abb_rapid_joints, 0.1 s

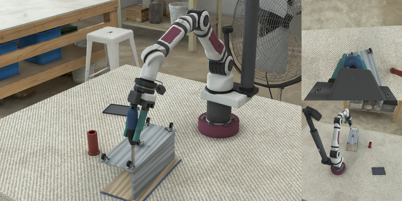R joints -5 37 70 -22 58 2, 578 26 238, 41 -6 -91, -15 -99 0, 32. Camera 1475 824 887, -71 -57 -41, -61 79 -3
MoveAbsJ [-4.7,37.0,69.8,-22.3,58.1,1.6], vmax, fine, tool0;
g_MoveTo 32.4;

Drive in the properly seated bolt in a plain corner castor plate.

MoveAbsJ [-4.9,37.3,69.3,-22.7,58.4,1.7], vmax, fine, tool0;
g_MoveTo 23.0;
